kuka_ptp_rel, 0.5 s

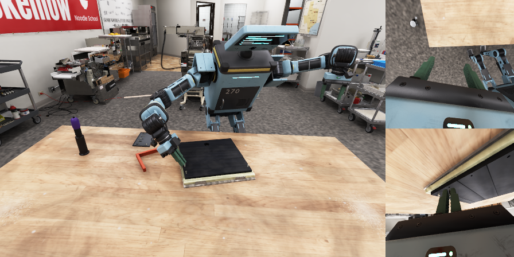R joints 80 58 -39 65 -80 77 114, 606 -459 59, 31 53 -78, -86 51 0, 6. L joints 156 69 -106 112 -73 101 12, 440 371 257, 0 0 -100, -50 -86 0, 71. Torso joints 351. Base. Camera 1292 -552 594, -87 17 -47, 19 98 1

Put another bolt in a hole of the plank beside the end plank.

R: PTP_REL {A1 -0.61, A2 -0.28, A3 -0.07, A4 -0.44, A5 0.02, A6 -0.62, A7 -0.65}
R: GRIP(0.2)
